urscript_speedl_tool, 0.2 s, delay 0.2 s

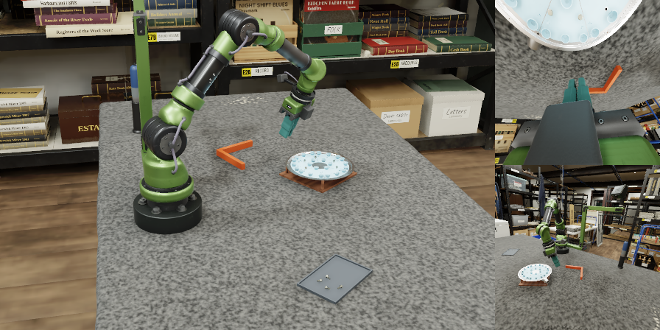R 119 674 1656, -29 93 23, -62 0 -78, 6. Camera 1534, 0 43 90, 100 -1 0

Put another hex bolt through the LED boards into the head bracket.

speedl(in_tool([0.158, 0.034, -0.052, 0.11, 0.68, 0.68]), a=5)
rq_move(240)
